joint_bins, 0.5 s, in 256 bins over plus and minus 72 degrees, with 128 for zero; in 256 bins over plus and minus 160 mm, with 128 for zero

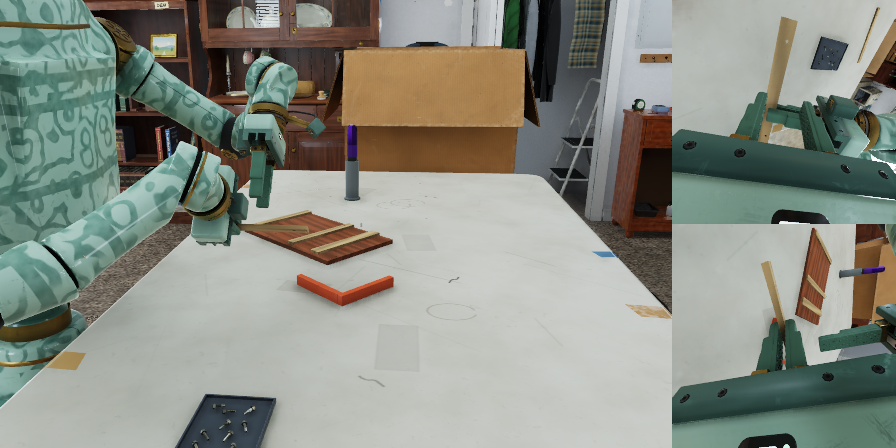R joints 35 33 -43 119 97 -77 77, 387 -8 166, 1 82 -58, 1 58 82, 6. L joints 55 25 -47 114 107 -107 -77, 427 17 211, 0 -57 -82, 0 -82 57, 40. Torso joints 315. Base. Camera 666 -904 458, -12 95 -30, 99 12 -1

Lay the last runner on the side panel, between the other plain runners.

128 128 128 128 128 128 128 0 123 127 128 125 123 131 121 74 128 128 128 128
